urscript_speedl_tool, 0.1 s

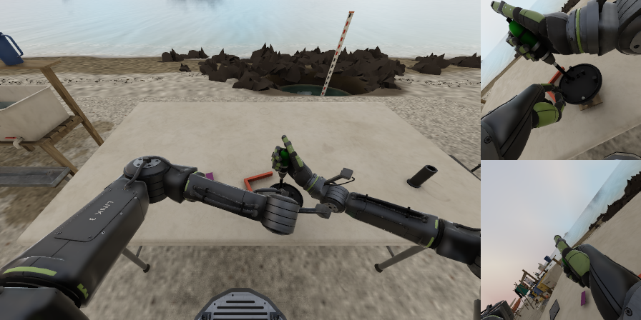R 83 365 367, -99 -16 -1, 2 -14 99, 0, tips 66 95 79, 22 48 83, 5 38 75, -11 37 73, -28 43 74. L 92 505 264, 0 100 0, 0 0 -100, 0, tips 33 -78 94, 29 -108 121, 6 -41 64, -10 -38 59, -22 -38 55. Base. Head 0 45. Camera 586, 0 71 71, 100 0 0

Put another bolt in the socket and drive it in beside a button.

speedl(in_tool([0.003, 0.004, -0.011, 0.00, 0.00, 0.00]), a=5) # right
rq_move(255) # right
set_thumb([0.000, 0.000, 0.000]) # right
set_index([0.000, 0.000, 0.000]) # right
set_middle([0.000, 0.000, 0.000]) # right
set_ring([0.000, 0.000, 0.000]) # right
set_little([0.000, 0.000, 0.000]) # right
speedl(in_tool([0.113, 0.002, -0.003, 0.00, 0.00, 0.00]), a=5) # left
rq_move(255) # left
set_thumb([0.000, 0.000, 0.000]) # left
set_index([0.000, 0.000, 0.000]) # left
set_middle([0.000, 0.000, 0.000]) # left
set_ring([0.000, 0.000, 0.000]) # left
set_little([0.000, 0.000, 0.000]) # left
set_base([0.000, 0.000, 0.00])
set_head([0.00, 0.00])
